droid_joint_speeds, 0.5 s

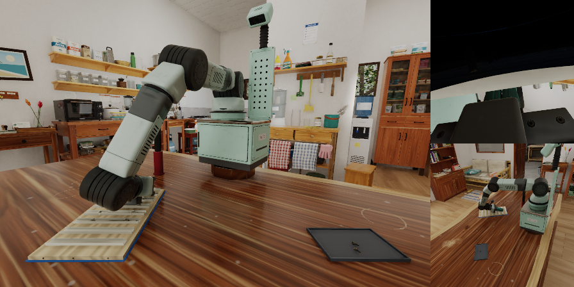R joints -14 84 -14 67 -15 93 -22, 384 -91 43, -77 -53 -35, 57 -82 0, 6. Camera 739 405 270, -82 -55 -16, -56 83 1

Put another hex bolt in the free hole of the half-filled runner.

[0.01, 0.03, 0.00, -0.04, 0.00, 0.00, 0.00, 0.93]
